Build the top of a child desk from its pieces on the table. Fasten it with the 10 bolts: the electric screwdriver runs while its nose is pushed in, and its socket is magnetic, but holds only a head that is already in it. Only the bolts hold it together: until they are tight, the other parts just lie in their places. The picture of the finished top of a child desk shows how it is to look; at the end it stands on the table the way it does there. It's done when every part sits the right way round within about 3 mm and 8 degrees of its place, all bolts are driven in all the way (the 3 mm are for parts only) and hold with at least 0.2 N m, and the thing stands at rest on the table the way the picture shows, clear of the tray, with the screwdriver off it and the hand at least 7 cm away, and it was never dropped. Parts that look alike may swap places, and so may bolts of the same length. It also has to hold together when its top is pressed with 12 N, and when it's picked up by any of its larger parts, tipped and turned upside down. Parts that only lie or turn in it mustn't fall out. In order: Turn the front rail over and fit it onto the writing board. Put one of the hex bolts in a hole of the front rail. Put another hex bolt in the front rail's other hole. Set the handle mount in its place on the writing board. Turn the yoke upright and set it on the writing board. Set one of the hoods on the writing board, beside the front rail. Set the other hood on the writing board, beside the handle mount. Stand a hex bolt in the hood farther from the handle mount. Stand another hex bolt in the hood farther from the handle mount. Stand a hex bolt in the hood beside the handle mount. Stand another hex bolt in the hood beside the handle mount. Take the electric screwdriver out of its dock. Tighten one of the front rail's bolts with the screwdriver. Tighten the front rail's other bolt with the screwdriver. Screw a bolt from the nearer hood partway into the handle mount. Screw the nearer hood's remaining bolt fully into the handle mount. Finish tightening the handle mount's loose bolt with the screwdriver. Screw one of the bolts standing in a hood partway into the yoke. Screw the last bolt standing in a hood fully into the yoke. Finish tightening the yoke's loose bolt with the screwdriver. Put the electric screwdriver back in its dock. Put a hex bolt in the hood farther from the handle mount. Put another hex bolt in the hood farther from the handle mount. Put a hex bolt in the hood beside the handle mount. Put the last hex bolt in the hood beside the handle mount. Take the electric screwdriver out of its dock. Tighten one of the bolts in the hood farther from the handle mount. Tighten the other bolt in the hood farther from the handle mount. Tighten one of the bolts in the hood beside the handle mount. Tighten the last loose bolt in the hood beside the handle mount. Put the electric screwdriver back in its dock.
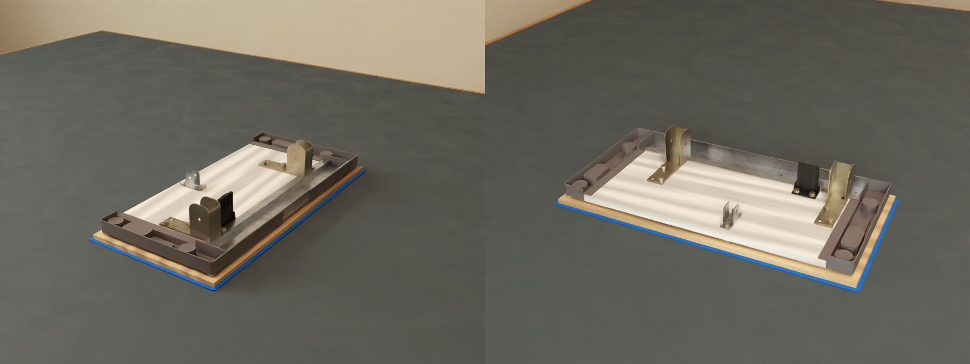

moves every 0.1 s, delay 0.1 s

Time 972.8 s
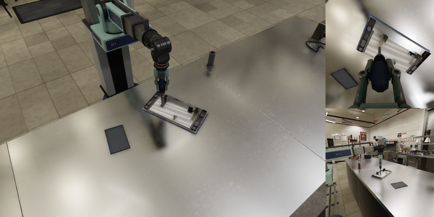C548 R499682450501600501600499499030e487628471

R500499500
R500498500
hold
hold
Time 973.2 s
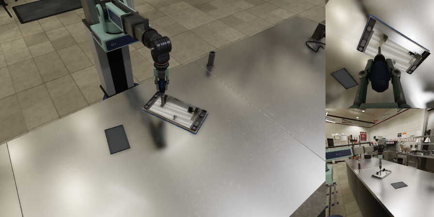C548 R499681450501600501600499499030e487627471

hold
hold
hold
hold
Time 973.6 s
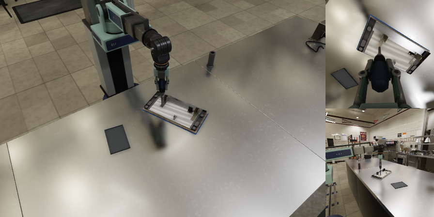C548 R499681450501600501600499499030e487627471

hold
hold
hold
hold
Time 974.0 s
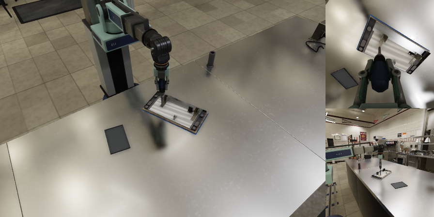C548 R499681450501600501600499499030e487627471

R500501500
R500504500
R500506500
R500508500
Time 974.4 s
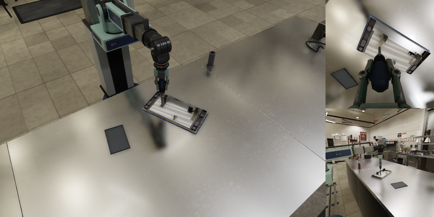C548 R499682450501600501600499499030e487628471

R500507500
hold
hold
hold
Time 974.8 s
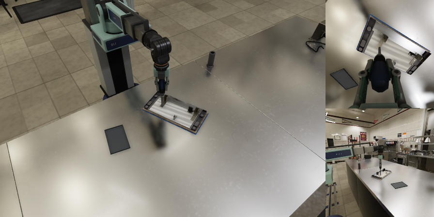C548 R499682450501600501600499499030e487628471

R500505500
hold
hold
R500505500
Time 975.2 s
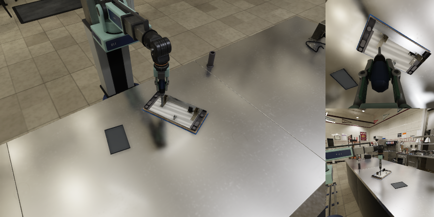C548 R499682450501600501600499499030e487628471

hold
R500506500
hold
hold
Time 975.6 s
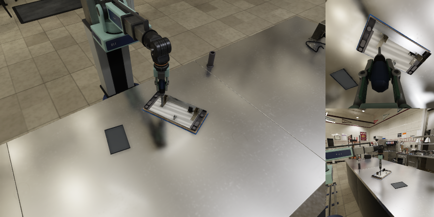C548 R499682450501600501600499499030e487629471

hold
hold
hold
hold
